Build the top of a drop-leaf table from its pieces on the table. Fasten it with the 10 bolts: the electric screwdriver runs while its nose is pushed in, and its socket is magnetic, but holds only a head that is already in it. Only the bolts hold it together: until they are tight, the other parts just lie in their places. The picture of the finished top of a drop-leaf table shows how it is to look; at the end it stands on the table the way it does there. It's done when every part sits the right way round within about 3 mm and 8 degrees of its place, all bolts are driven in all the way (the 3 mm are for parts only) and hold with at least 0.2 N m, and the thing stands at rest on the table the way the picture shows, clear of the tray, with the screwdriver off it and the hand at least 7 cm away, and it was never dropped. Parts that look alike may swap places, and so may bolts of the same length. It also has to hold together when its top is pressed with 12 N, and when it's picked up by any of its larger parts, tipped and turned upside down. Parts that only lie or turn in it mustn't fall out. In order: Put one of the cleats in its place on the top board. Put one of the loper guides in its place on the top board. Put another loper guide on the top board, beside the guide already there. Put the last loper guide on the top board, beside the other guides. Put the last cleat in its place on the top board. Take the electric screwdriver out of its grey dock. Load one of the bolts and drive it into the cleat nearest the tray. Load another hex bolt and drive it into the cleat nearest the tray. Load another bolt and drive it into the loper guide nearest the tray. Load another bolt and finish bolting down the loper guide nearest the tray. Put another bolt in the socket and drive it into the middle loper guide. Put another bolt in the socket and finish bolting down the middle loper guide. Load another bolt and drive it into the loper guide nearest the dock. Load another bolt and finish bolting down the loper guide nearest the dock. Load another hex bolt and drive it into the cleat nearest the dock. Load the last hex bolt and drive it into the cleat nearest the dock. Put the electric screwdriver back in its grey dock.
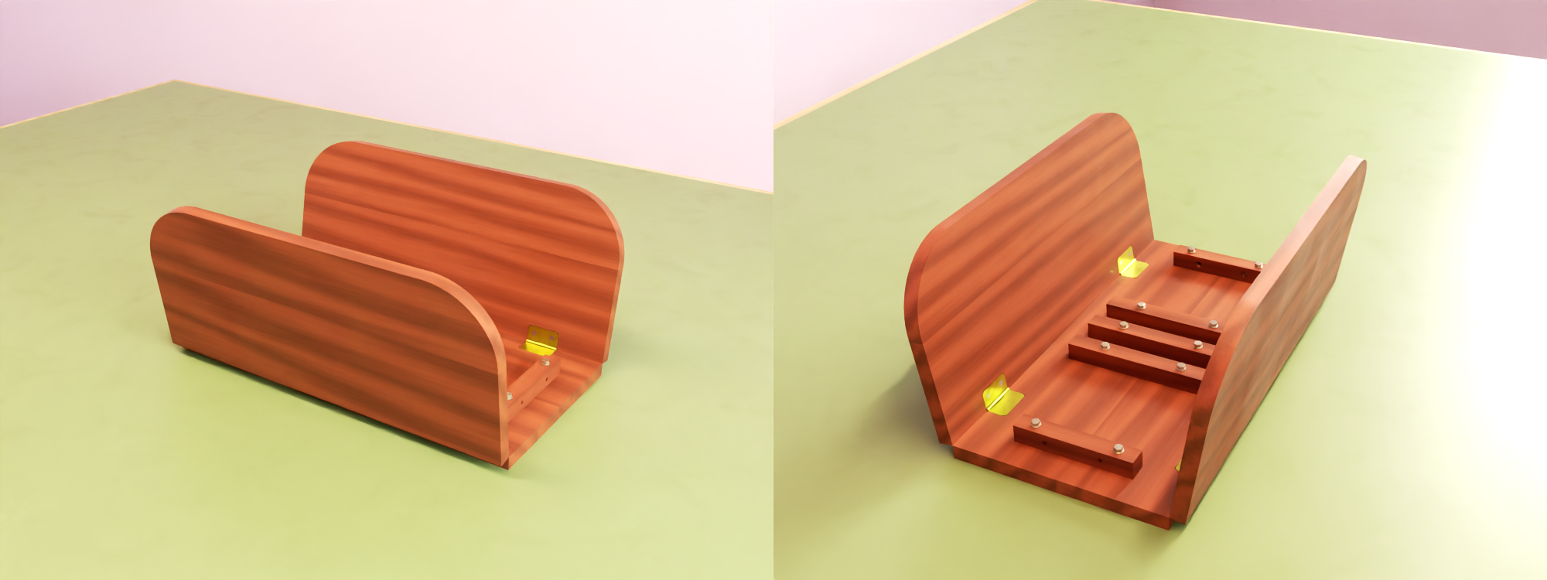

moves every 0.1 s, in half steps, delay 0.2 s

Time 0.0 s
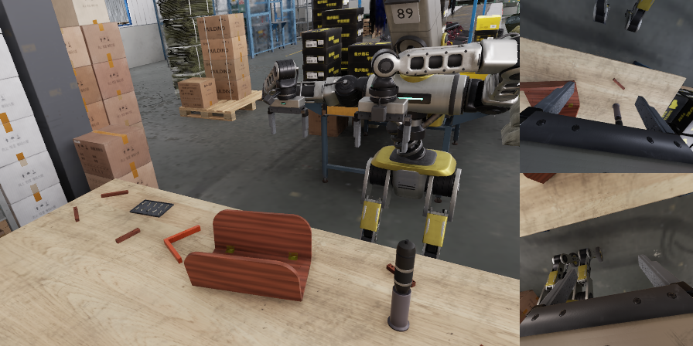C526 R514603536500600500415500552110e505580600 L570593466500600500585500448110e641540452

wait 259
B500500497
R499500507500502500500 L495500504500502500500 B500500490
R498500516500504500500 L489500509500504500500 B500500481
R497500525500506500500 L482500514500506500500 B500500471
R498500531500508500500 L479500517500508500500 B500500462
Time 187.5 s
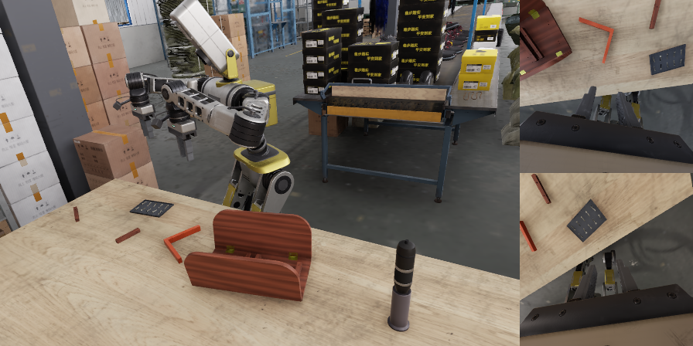C526 R378607577500600500435500576036e358568644 L431608513499600500438500578037e487573471

R499500507500504500500 L492500501500504500500 B510501567
R496500510 L491500504 B509501563
R496498510500504500500 L489500505500504500500 B509500559
R496500510 L488500503 B508500554
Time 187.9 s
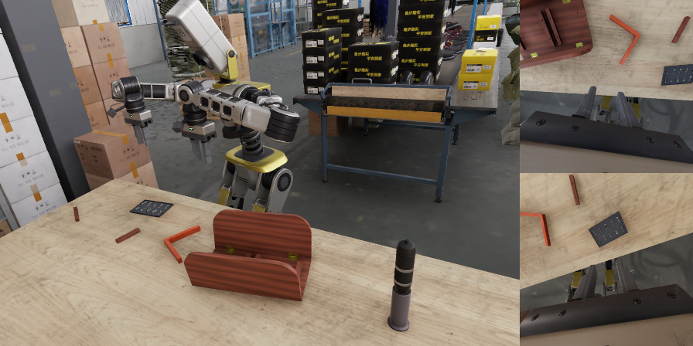C526 R381608555500600500421500561036e347568617 L446608503500600500423500564037e509573475

R492500512500504500500 L486500502500504500500 B507500549
R493500514500506500500 L486500502500504500500 B506500543
R493500514 L484500502500506500500 B505500537
R491500515500504500500 L481500501500506500500 B504501530
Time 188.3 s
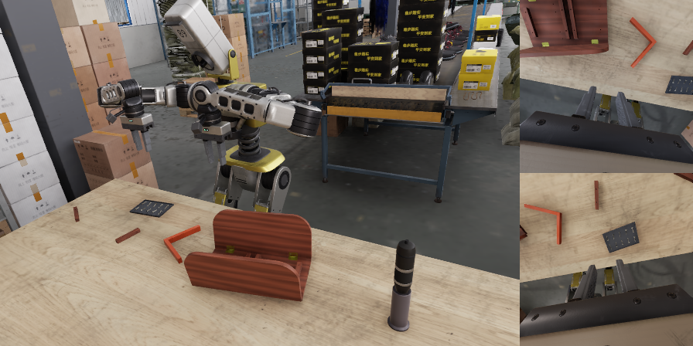C526 R385607541500600500413500549036e342568597 L457608499500600500415500552037e523573480

R489500515500506500500 L483500500500506500500 B504500524
R489500515500506500500 L483500500500506500500 B503500517
R487500516500506500500 L479500502500506500500 B502500511
R488500518500506500500 L479500502500506500500
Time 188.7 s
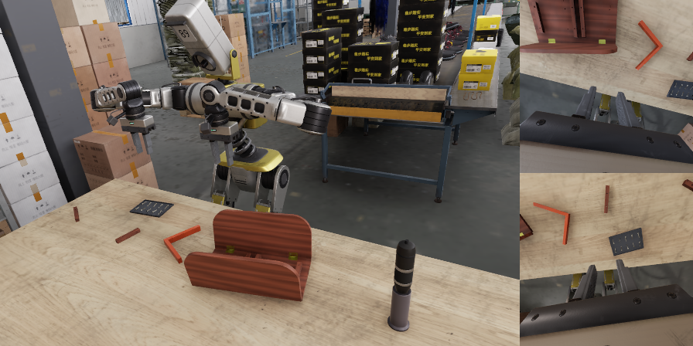C526 R388607535500600500410500544036e339569586 L461608496500600500412500548037e529573483

R489500515500506500500 L483500500500504500500
R492500512500504500500 L486498502500504500500
R494500507 L490500502
R497500503500502500500 L496500500
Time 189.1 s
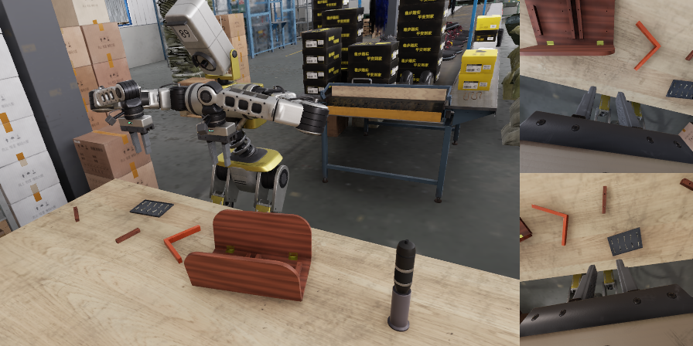C526 R386607537500600500411500546036e338569588 L459608496500600500413500550037e526573482

hold
hold
hold
hold
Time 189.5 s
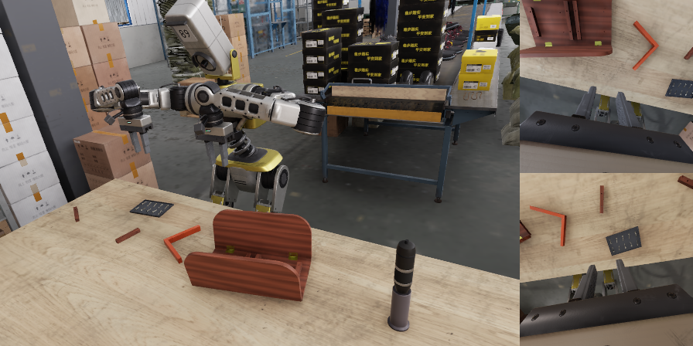C526 R385607538500600500412500548036e338570590 L457608496500600500414500551037e525572482

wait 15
R496504502500504500500
R480518510500514500500
R461534522500526500500
R444548533500540500500
R435556537500548500500
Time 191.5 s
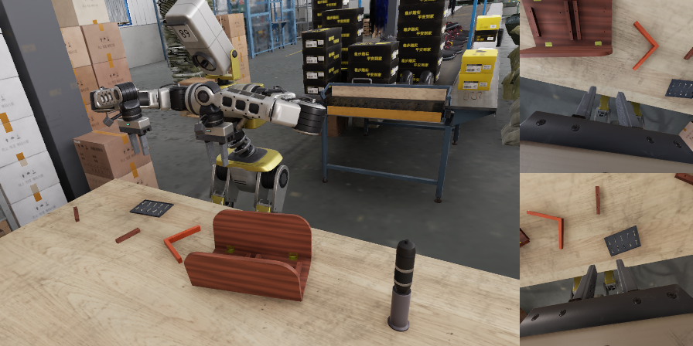C526 R381611540500600500418500557036e336572595 L457608496500600500414500551037e525572482

R431560539500550500500
R431560539500552500500
R431560543500552500500
R431558543500550500500
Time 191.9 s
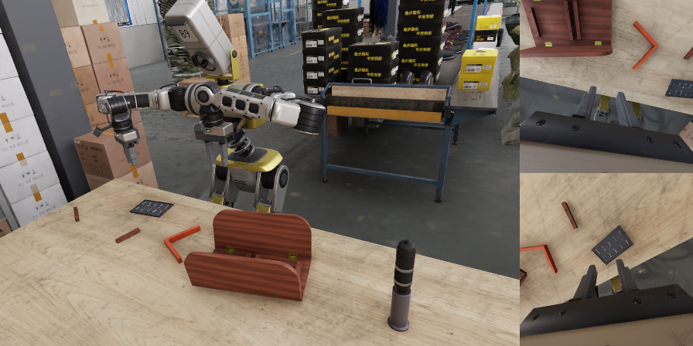C526 R366624548500600500445501583036e335578613 L457608496500600500414500551037e525572482

R432558540501550502500
R433560538501552502500
R431560539500552500500
R432560540500550500500
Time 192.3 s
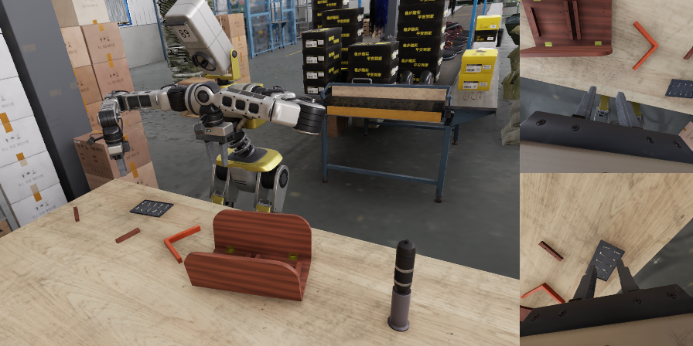C526 R353636556500600500476500597036e336580625 L457608496500600500414500551037e525572482

R431560539500550500500
R431560539501550502500
R431560539499550503500
R431560539498550501500
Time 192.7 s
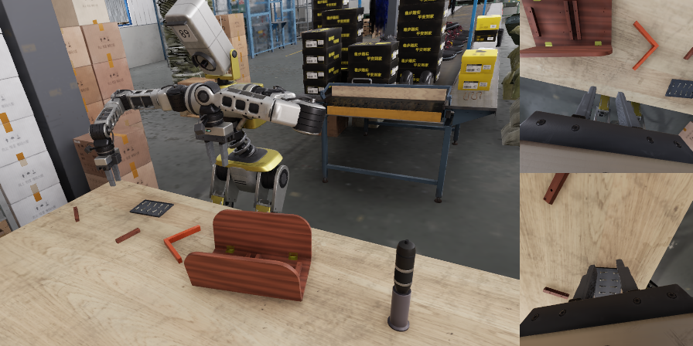C526 R336651566500600500520500598036e340581636 L457608496500600500414500551037e525572482

R431558539500550500500
R435556537500548500500
R447544530501538502500
R463530521501526502500
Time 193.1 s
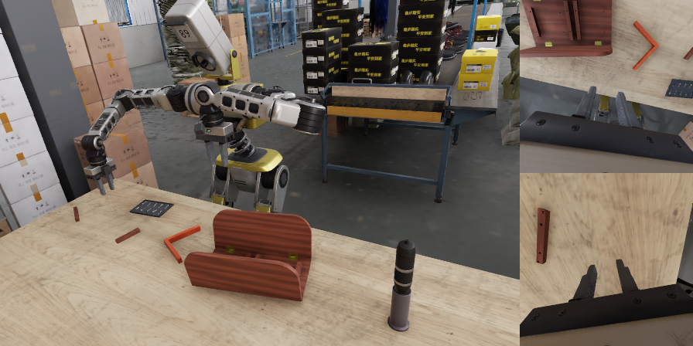C526 R323662573500600500551500586036e341582638 L457608496500600500414500551037e525572482

R482516509500514500500
hold
hold
hold
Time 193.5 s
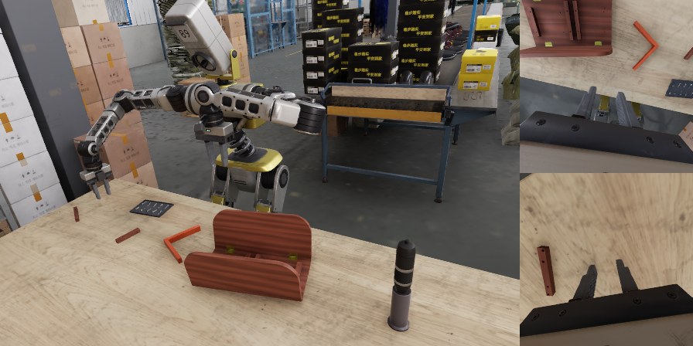C526 R316668577500600500565500576036e341583637 L457608496500600500414500551037e525572482

hold
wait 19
R489500494500504500500
R468498480500514500500
R448496467500522500500
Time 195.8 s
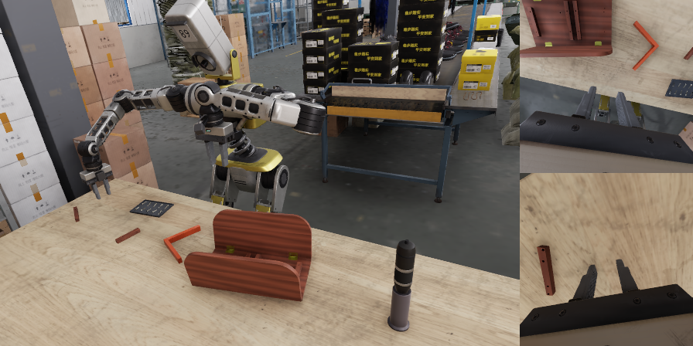C526 R316668577500600500565500576036e341583638 L457608496500600500414500551037e525572482

R435496457500526500500e481510443
R429494453498528501500
R425494453499530503500
R437506461501526502500
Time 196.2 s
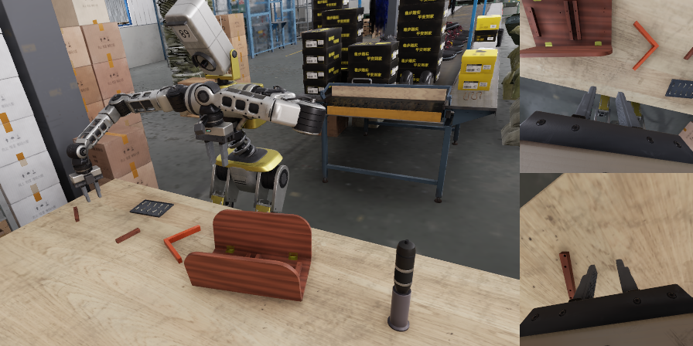C526 R306668571501600500575499566036e338585629 L457608496500600500414500551037e525573482

R456520470500518500500
R474530485500512500500
R490536496
R497528499
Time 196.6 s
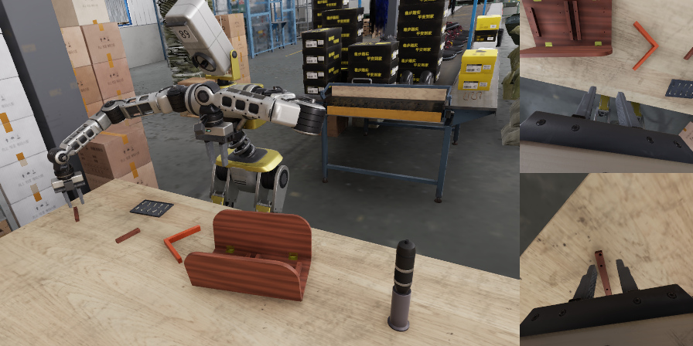C526 R292669562501600500586500551036e335589614 L457608496500600500414500551037e525573482

hold
R500502500
hold
hold
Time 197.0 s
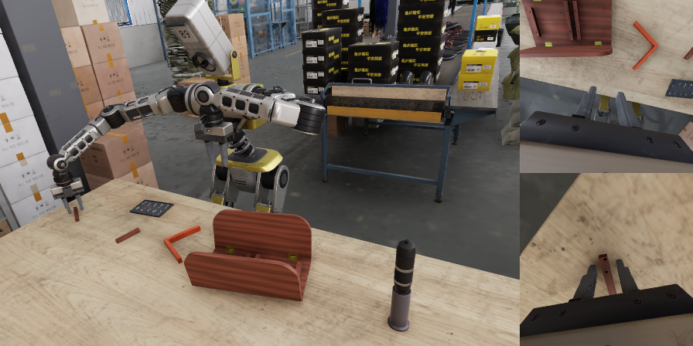C526 R291674561500600500587500549036e336591611 L457608496500600500414500551037e525573482

R500500500500500500464
hold
hold
hold
hold
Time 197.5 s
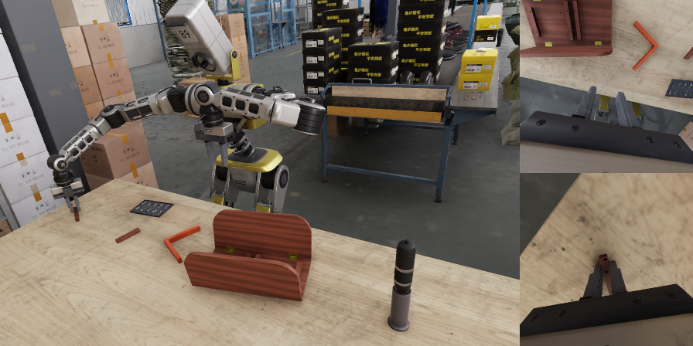C526 R291674561500600500587500549012e336591611 L457608496500600500414500551037e525573482

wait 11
R500492500 L496502502502500504500
R500472500 L481506508508500514500
R511452495498502496500 L470510510514500524500
R538444487493508488500 L462512513519500531500
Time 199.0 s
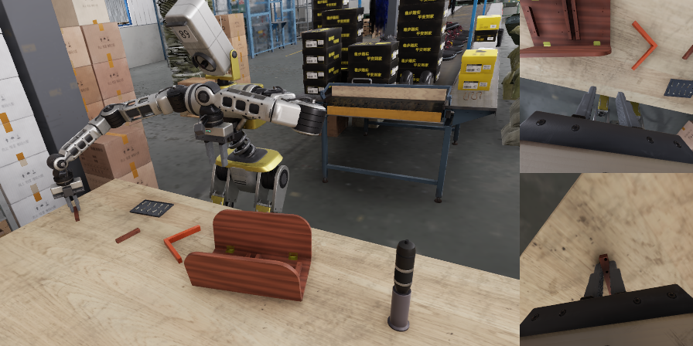C526 R291673561500600500587500549012e336591611 L456608497497600501414497551037e525573482

R565446478490516480500 L460512514520500533500
R584456473487522473500 L458512515521500535500
R594466466486524467500 L460512514521500535500
R601468466487524462500 L460510514520500533500
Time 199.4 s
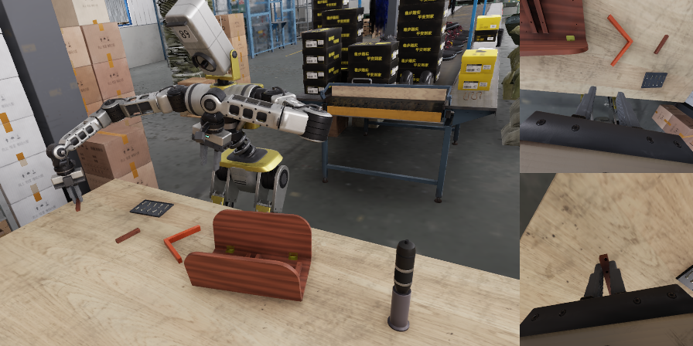C526 R301661558510599494591494541012e335587617 L448611500475596515418471548037e530578483

R601466466487522462500 L458510515520500533500
R597466467487522462500 L460510514520500533500
R597464467489522461500 L462510513518500534500
R599464468491522461500 L462508513519500536500
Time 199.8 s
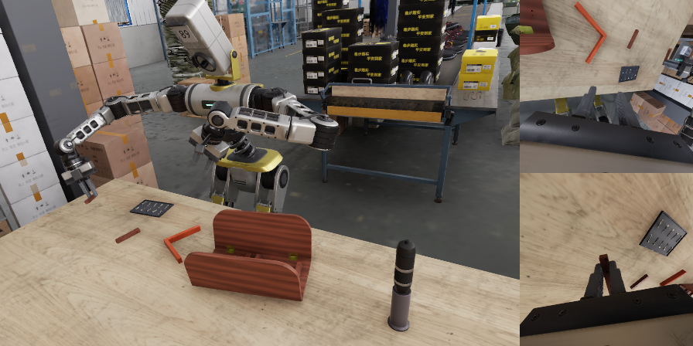C526 R323654550533592480592472527012e336586623 L439613503452583529428444542037e534586485

R599462468492520460500e503492514 L462508513521500535500
R598462469494520459500 L462506513520500533500
R595462468496518458500 L463506511520500533500
R595460468496518458500 L464508512520500533500
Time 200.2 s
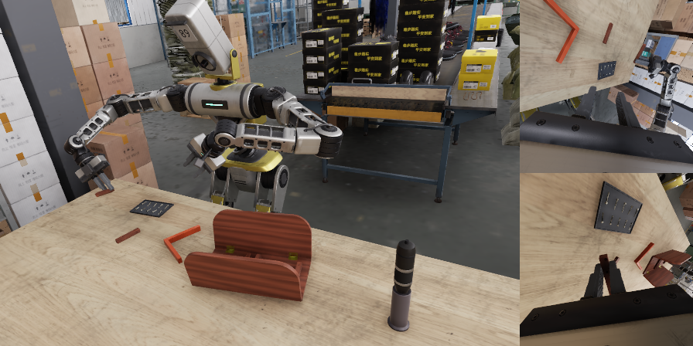C526 R344645543554578468584448515012e337585627 L431615506433563540446422532037e538593488

R596458465496516458500 L464506512520500533500
R595460468498514458500 L464504512520500533500
R595462468498514458500 L464506512520500533500
R593460469498512458500 L465506510520500533500
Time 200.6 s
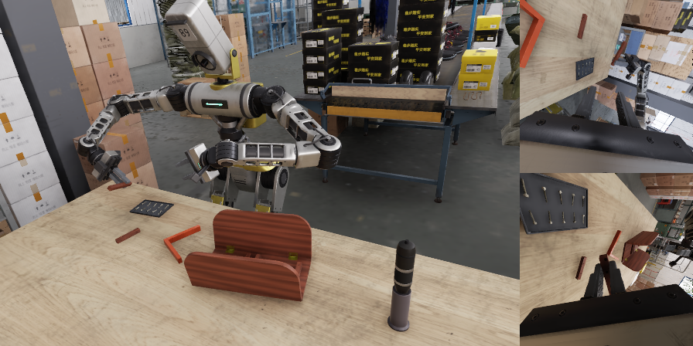C526 R365637536571557458565424507012e338585628 L423616508421538548468407519037e538602491

R593460469500510457500 L470504510518498534500
R591460470502508456500e497516476 L471504509516498530500
R590460472502506456500 L477504507514500524500
R590458472500506457500 L488502503
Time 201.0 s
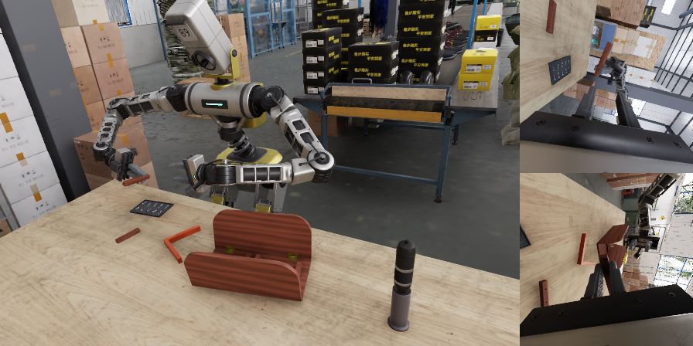C526 R389627529582529451534406501012e337589624 L415617511414507551494400504037e532620498

R585462474501504459500
R565468480500502468500 L500500500500500500500
R544478486500500478500 L500500500
R521490494500500489500
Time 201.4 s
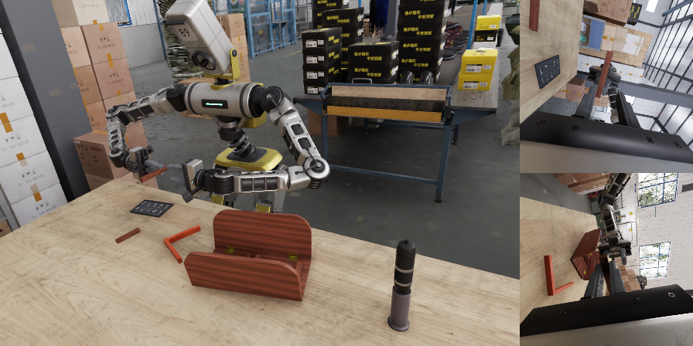C526 R405620524586506449507400500012e337595618 L413618511414500551500400500037e530623500

hold
hold
hold
hold
hold
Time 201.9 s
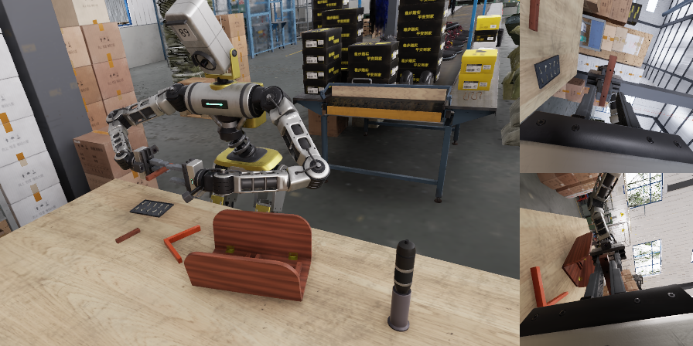C526 R409618522586500449500400500012e338598616 L413618511414500551500400500037e530623500

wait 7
L495500504
L483500511
L472500516
L470502516
L472502516
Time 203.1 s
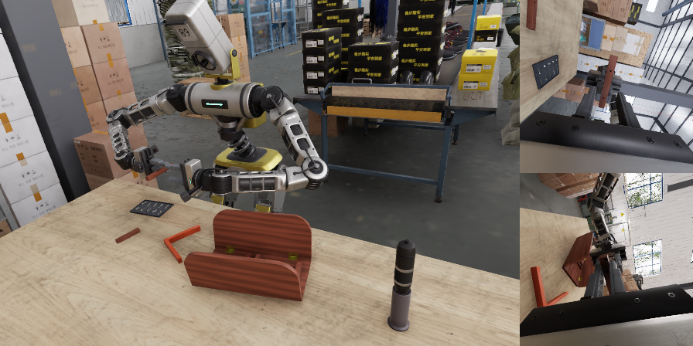C526 R409618522586500449500400500012e338598616 L411618513414500551500400500037e529624499

L476500514
L483500511
L491498506
hold
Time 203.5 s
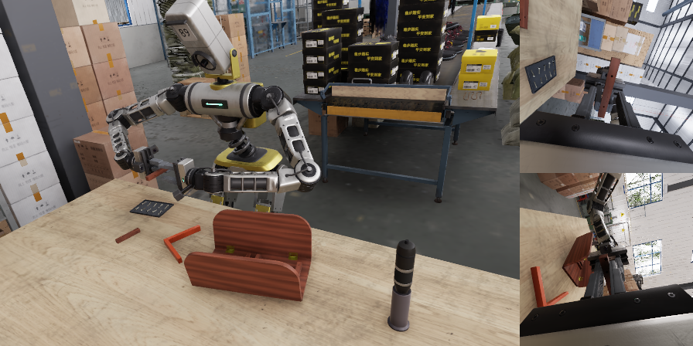C526 R409618522586500449500400500012e338598616 L405618516414500551500400500037e523625498

L500500500
L500500500500500500464
hold
hold
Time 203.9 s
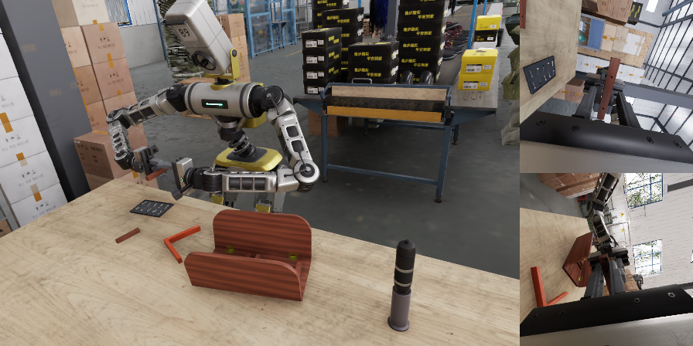C526 R409618522586500449500400500012e338598616 L404618517414500551500400500037e522625498

hold
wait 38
R500500500500500500524
hold
hold
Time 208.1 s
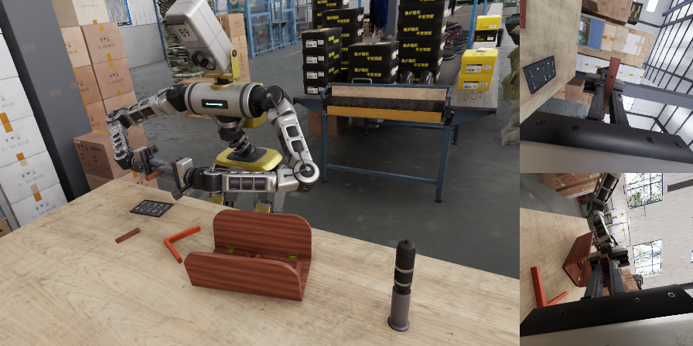C526 R409618522586500449500400500012e338598616 L404618516414500551500400500012e522625498

hold
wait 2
R497500503
R477500513
R457500526501500502500
